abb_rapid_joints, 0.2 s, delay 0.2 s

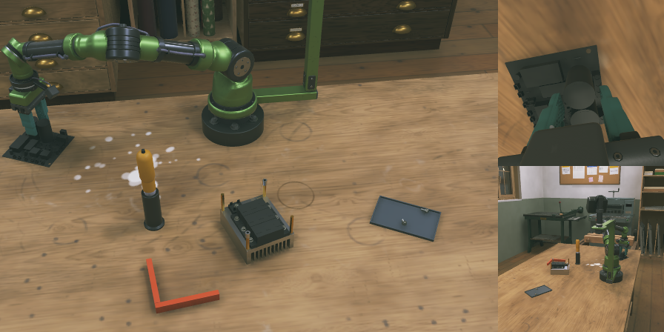R joints 59 62 -60 76 29 85 -31, -18 -519 50, -1 0 -100, -90 43 1, 48. Camera 1372 -139 1070, -74 10 -66, 13 99 0
MoveAbsJ [59.2,62.1,-60.4,76.3,29.1,84.8,-31.4], vmax, fine, tool0;
g_MoveTo 48.1;

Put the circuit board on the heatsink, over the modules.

MoveAbsJ [59.3,62.2,-60.2,76.5,29.5,84.4,-31.4], vmax, fine, tool0;
g_MoveTo 20.1;
